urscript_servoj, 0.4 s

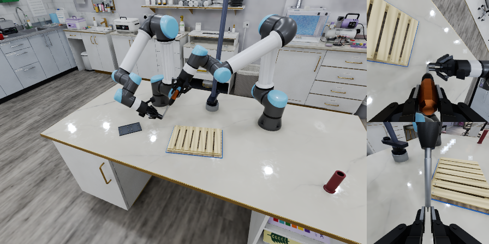R joints -20 2 131 89 60 28, 365 -258 102, -39 68 -62, 87 50 0, 10. L joints 53 6 110 146 87 -96, 306 -153 261, 26 -44 -86, 43 -75 51, 29. Camera 1223 292 805, -73 -32 -60, -39 92 -3
servoj([-0.3456, 0.0353, 2.2833, 1.5568, 1.0405, 0.4877]) # right
rq_move(225) # right
servoj([0.9272, 0.1040, 1.9128, 2.5494, 1.5168, -1.6760]) # left
rq_move(169) # left

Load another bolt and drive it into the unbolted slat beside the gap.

servoj([-0.3831, 0.0274, 2.2385, 1.5276, 1.0835, 0.4003]) # right
servoj([0.9211, 0.0775, 1.9041, 2.4942, 1.5157, -1.6824]) # left
rq_move(225) # left
